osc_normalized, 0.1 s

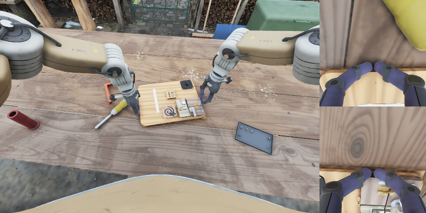R 492 -215 32, -3 13 -99, -99 -17 0, 3, tips 0 -10 146, 0 9 146. L 438 104 18, 2 -12 -99, 99 17 0, 2, tips 0 11 145, 0 -8 146. Base. Head 0 57. Camera 94 -1 581, 54 0 -84, 0 -100 0

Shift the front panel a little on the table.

[0.000, 0.000, 0.000, 0.000, 0.000, 0.000, 0.94, 0.000, 0.000, 0.000, 0.000, 0.000, 0.000, -0.002, 0.008, 0.000, 0.000, 0.000, 0.000, 0.94, 0.000, 0.000, 0.000, 0.000, 0.000, 0.000, 0.000, 0.000, 0.000, 0.000, 0.000]
